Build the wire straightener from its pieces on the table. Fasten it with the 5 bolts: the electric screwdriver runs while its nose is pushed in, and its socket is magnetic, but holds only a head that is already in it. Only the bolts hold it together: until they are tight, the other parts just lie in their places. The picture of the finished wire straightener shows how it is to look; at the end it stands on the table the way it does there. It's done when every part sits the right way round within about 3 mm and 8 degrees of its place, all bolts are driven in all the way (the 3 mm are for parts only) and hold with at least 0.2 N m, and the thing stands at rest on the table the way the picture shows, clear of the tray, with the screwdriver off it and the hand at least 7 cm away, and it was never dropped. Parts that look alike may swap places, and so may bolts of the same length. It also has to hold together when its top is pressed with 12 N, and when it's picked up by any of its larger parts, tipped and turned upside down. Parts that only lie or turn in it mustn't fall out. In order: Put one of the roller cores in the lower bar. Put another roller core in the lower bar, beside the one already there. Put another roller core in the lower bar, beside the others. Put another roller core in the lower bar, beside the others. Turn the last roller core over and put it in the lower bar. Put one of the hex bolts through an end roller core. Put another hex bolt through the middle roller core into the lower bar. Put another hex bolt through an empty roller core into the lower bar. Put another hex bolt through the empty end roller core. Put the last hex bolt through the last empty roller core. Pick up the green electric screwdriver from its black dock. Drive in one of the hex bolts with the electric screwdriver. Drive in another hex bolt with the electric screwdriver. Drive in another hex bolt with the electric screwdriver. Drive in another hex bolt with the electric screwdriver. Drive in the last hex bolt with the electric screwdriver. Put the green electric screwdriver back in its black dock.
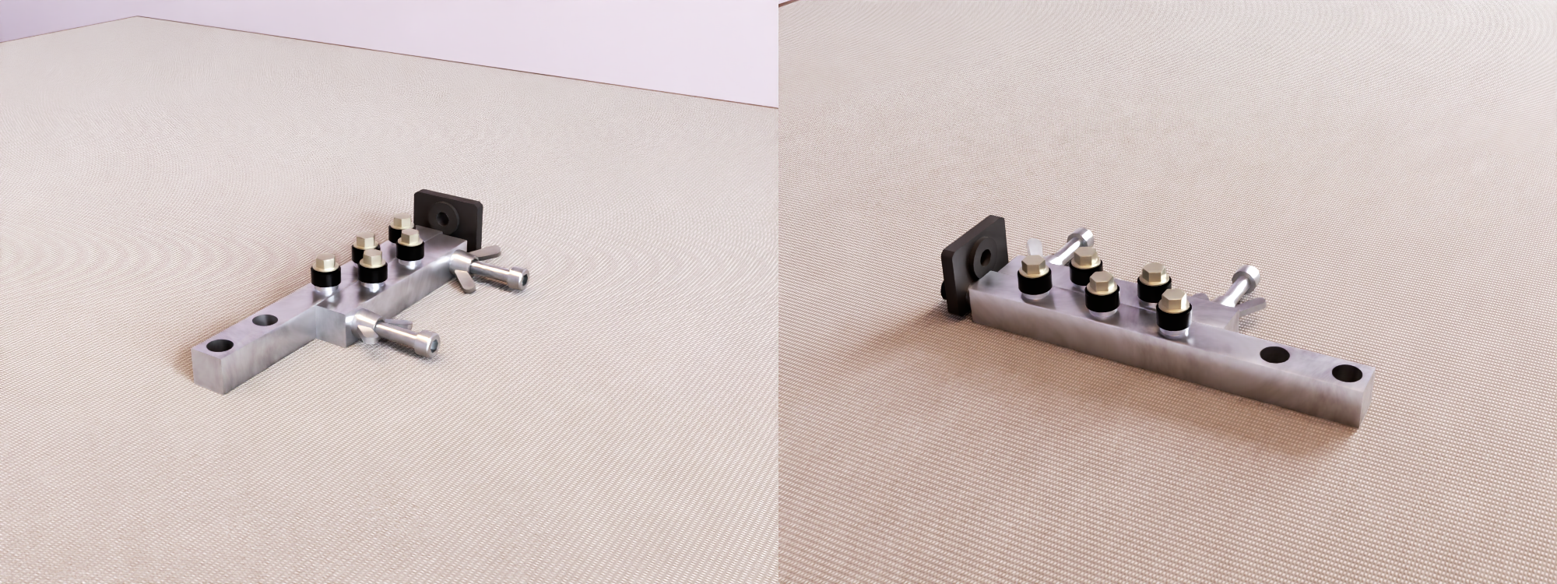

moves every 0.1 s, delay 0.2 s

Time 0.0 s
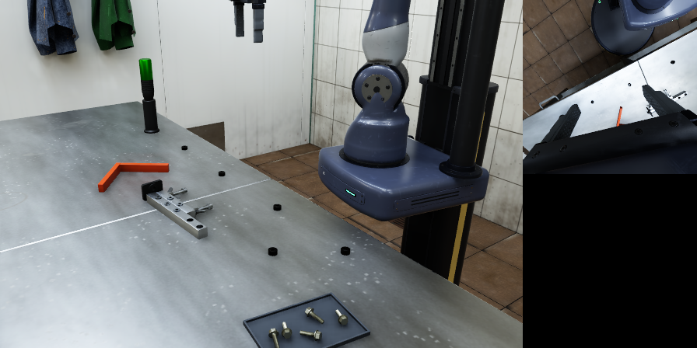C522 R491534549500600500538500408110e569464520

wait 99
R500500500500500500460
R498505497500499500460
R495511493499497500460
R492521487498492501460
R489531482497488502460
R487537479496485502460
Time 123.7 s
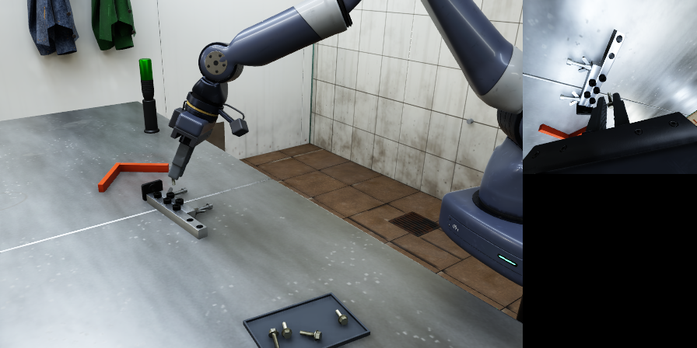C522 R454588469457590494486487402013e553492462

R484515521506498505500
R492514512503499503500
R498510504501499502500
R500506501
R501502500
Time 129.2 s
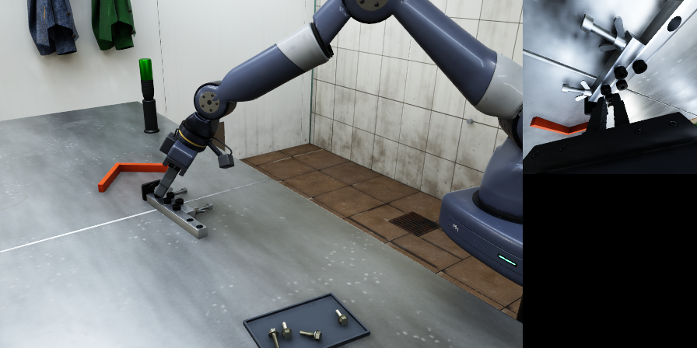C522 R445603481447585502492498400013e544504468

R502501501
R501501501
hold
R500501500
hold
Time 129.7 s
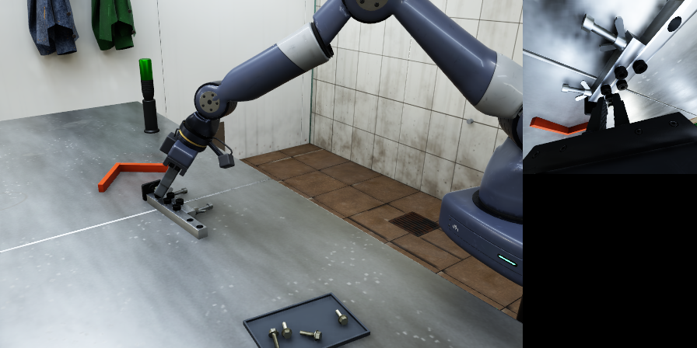C522 R445603481447585502492497400013e545504468

R501500499
hold
R502500500
hold
hold
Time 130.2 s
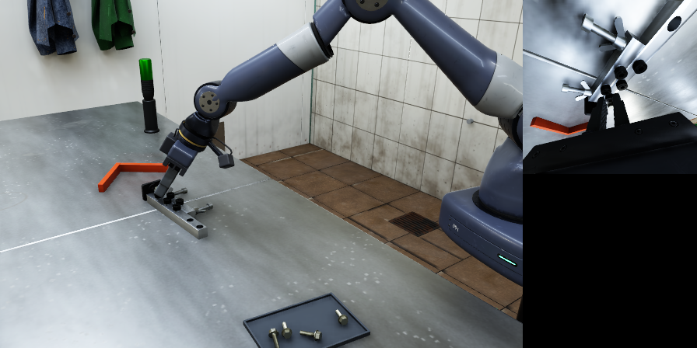C522 R445603481447585502492498400013e544504468

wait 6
R501500500500500500515
R502500500500500500506
R501498500
hold
hold
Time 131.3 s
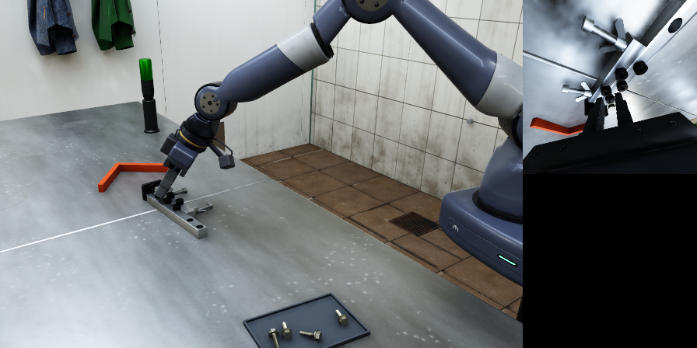C522 R445603481447585502492498400019e545504468

hold
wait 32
R501494500
R501486500501500499500
R507478492503495498500
R515474479506489496500
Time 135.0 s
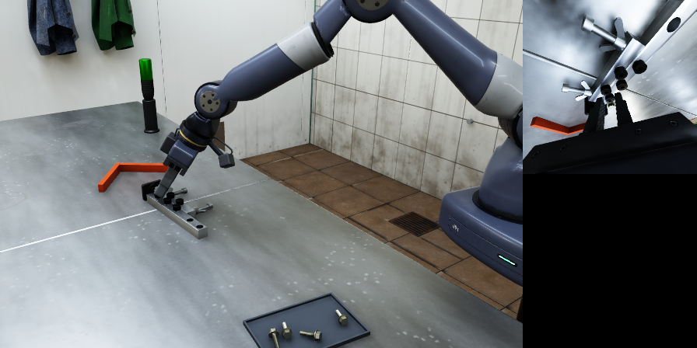C522 R445602481447585502492498400019e545503468

R522475468509483494500
R526482462511479492500
R528488461512477491500
R528491461514475491500
R528493461515474492500
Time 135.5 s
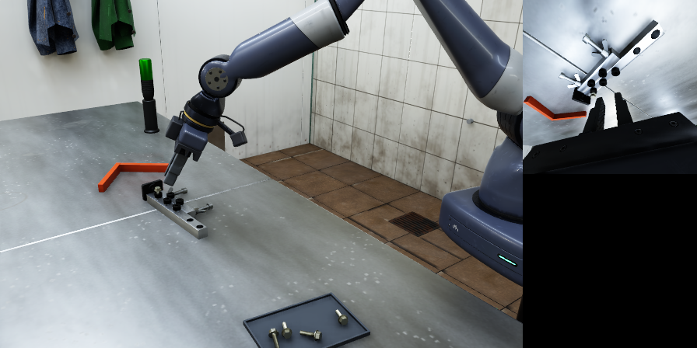C522 R454591468454589502516510402019e552493461

R527495462515473492500
R527496463516472492500
R526497465516473492500
R526497465516473493500
R526498466517472493500
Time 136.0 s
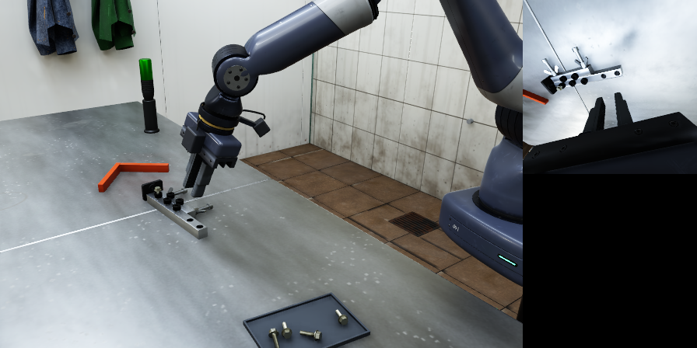C522 R468588448466594508562529427019e559486449

R526499465518471494500
R525500465518471495500
R525501466517472495500
R525501466517472496500
R524502467517473497500
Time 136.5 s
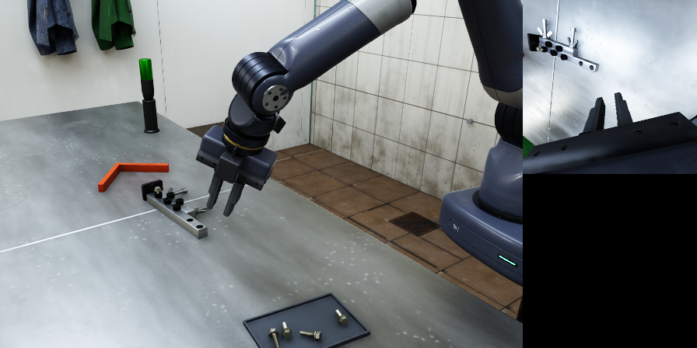C522 R482587429469592522591535480019e566483437

R524503466518473497500
R525504466518474498500
R526505465517474499500
R526506464516475500500
R526508463516475501500
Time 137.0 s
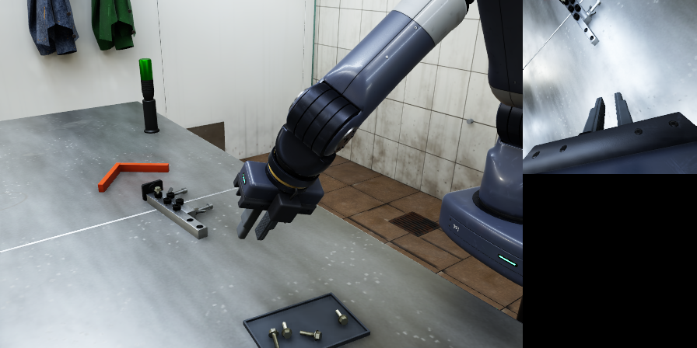C522 R495588410460585534588526539019e572483425

R526510462516476501500
R526513463515479501500
R524517466512481502500
R519519474509485502500
R514518482507490501500
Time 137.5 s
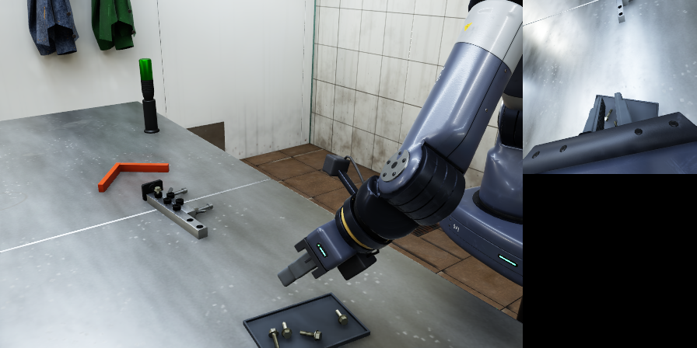C522 R509594389443574536561509579019e579486410

R507515491504494501500
R503510498
R501504501500499500500
hold
hold
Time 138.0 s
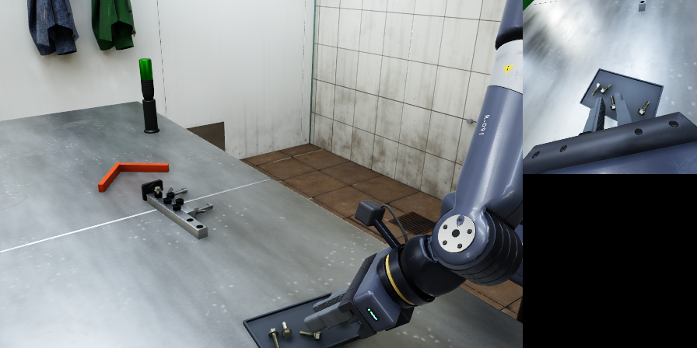C522 R515602381435568533546500589019e581492400

hold
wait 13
R501503501
R500507502
R500509502500500499500
R500508501
